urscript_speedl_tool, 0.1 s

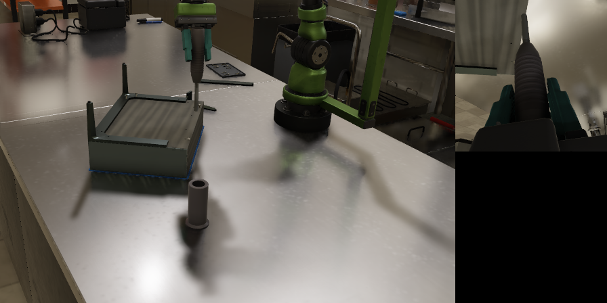R -52 359 1236, 12 90 -42, 96 1 28, 37. Camera 604, 2 44 90, 100 -5 0

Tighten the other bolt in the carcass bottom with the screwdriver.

speedl(in_tool([0.138, 0.064, -0.057, 0.00, 0.00, 0.00]), a=5)
rq_move(181)
